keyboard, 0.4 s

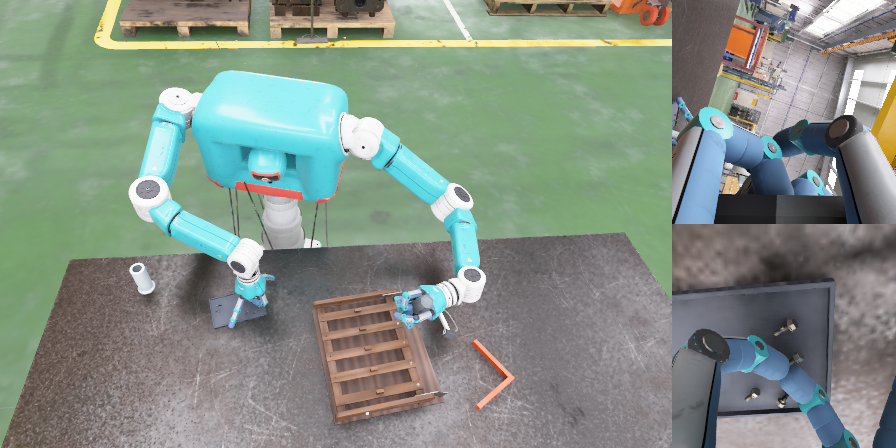R -186 1096 643, 0 100 -1, 85 0 -52, 0, tips 0 -6 110, 89 0 114, 0 6 110, -92 0 112. L 178 902 500, -90 0 -43, 39 -40 -83, 0, tips 0 0 114, 6 0 78, 0 -11 77, -8 0 77. Base. Camera 1105, 3 76 65, 100 -4 0

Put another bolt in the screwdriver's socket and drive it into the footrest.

R> r10 w1 thumb 0 4 -2 index -4 0 3 middle 0 -4 -3 ring 3 0 1
